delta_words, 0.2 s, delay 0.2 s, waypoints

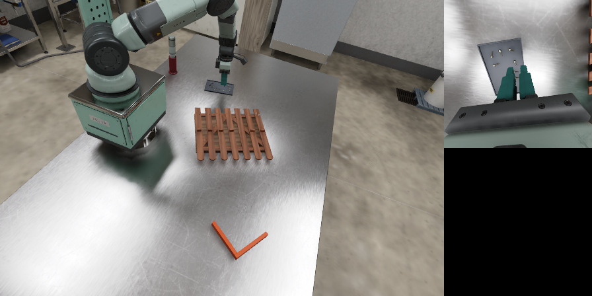R 96 707 1054, 5 100 0, -8 0 -100, 12. Camera 773, 9 75 65, 99 -12 0

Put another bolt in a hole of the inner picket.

R left 4 down 16 away 6 ccw 1 tipleft 2
